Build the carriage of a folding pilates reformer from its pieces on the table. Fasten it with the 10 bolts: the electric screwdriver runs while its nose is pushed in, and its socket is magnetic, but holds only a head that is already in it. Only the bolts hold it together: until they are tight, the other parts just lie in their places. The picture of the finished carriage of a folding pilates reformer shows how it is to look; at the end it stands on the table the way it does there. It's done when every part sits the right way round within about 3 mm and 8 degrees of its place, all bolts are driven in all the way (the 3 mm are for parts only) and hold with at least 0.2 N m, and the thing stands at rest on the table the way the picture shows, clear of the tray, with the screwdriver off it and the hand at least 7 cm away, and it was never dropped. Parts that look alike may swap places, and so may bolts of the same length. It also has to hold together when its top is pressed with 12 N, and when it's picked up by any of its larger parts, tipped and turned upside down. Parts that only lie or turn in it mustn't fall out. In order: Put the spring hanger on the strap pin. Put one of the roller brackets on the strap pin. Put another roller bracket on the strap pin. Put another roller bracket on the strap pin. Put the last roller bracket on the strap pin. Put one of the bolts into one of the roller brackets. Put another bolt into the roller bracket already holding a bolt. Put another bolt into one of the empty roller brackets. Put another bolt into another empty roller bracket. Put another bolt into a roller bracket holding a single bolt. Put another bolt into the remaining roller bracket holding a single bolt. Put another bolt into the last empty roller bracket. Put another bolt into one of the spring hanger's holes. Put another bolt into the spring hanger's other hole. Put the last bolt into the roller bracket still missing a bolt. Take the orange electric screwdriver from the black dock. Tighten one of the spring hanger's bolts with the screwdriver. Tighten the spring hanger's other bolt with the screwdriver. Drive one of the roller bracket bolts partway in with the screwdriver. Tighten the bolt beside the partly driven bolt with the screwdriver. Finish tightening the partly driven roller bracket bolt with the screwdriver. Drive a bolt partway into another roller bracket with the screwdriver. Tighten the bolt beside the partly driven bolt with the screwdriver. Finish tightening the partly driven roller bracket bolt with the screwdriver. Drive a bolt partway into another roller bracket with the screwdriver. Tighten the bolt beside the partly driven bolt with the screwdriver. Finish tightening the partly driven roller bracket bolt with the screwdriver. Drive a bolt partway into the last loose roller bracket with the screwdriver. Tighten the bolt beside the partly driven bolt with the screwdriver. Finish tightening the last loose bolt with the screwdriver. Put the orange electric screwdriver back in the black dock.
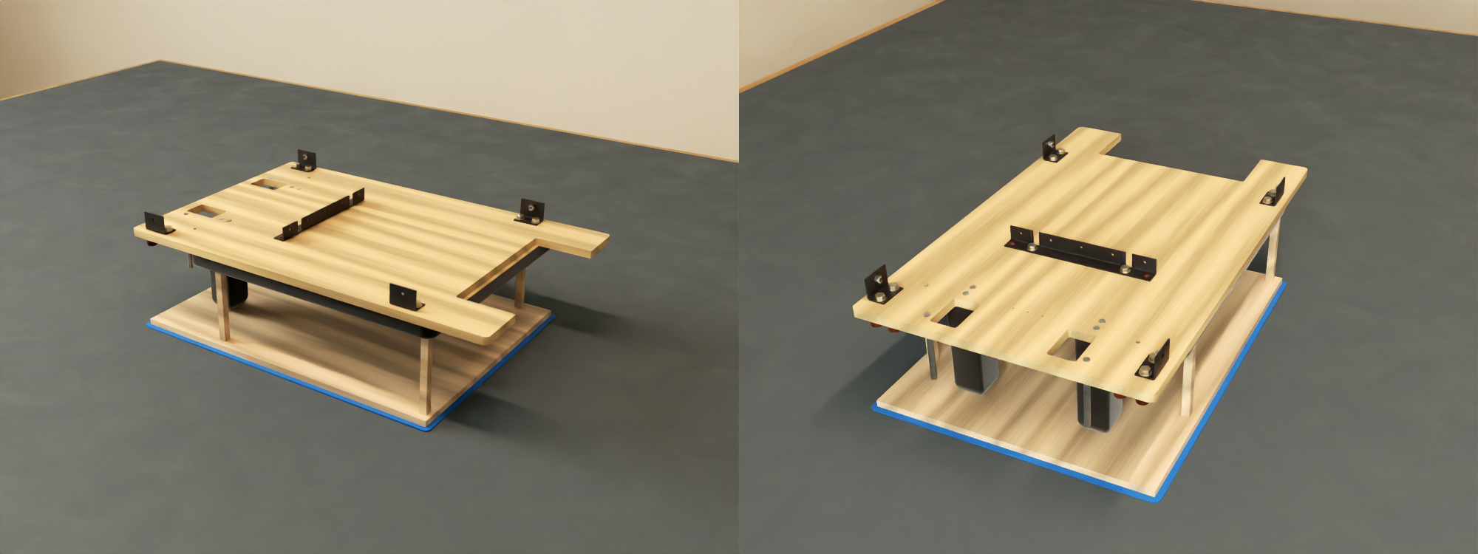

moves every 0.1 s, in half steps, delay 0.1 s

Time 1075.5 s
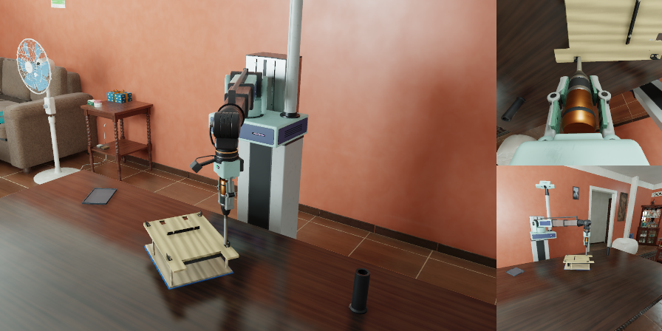C520 R485642562501600500455501589034e487586587

hold
hold
hold
hold
hold
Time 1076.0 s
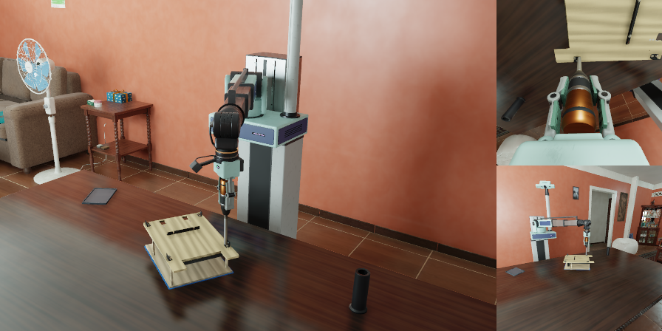C520 R485642562501600499455501589034e487586587

hold
R500498500
R498496500
R498488498
R495478493502500498500
R490464480510500492500
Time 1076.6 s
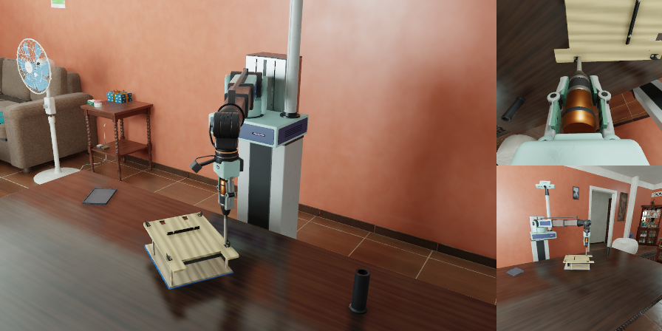C520 R484641561501600500455501589034e486585586

R483456462517500485500
R475458448524500480500
R474466446526500479500
R478476455522500482500
R486484467517500487500
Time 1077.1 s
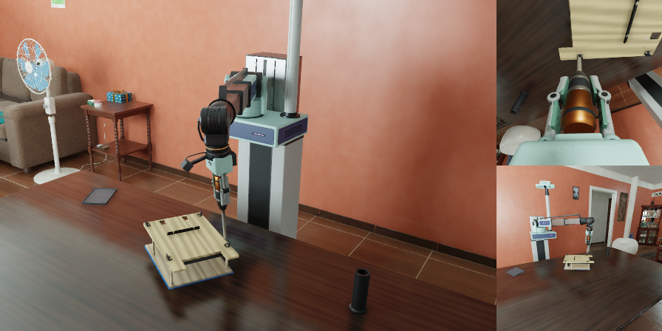C520 R481634553512598513454494589034e477579569

R491490482510500492500
R496494491
hold
hold
hold
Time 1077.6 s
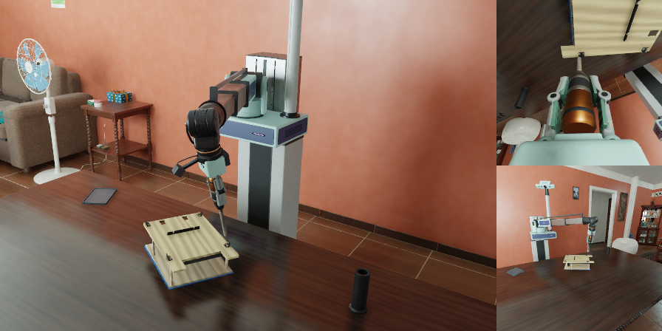C520 R479633550516597519454491588034e474579564

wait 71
R500500502
R502508502
R505516505498500502500
R509528508497500504500
R510534510497500506500
R508534510
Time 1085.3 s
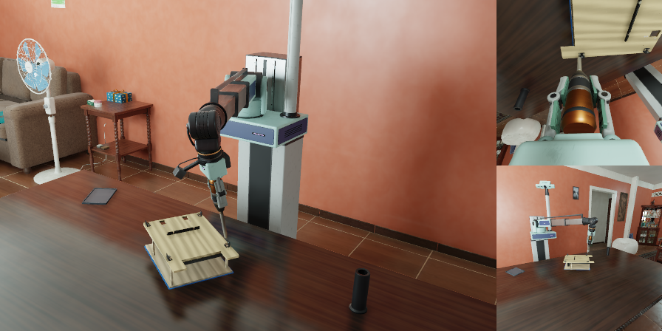C520 R480636551515597518454491588034e476582566

R505526507
R501518504
R502510502
hold
R500502500
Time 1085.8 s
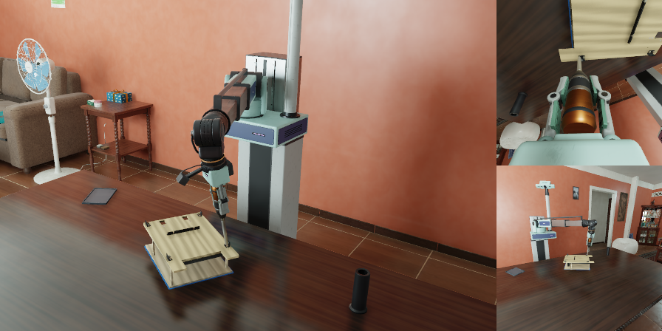C520 R481641552514598517454491588034e477586567

R500500500
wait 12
R500500502
hold
hold
hold
hold
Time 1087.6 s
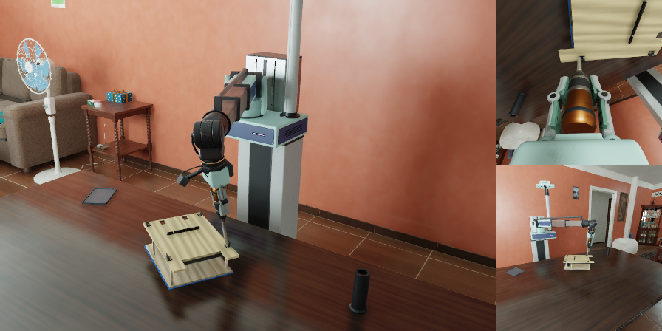C520 R481641552514598517454491588034e477586567

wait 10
R500500500
R500504500
R500508502
R500510502500500498500
R500510502
R500510502
hold
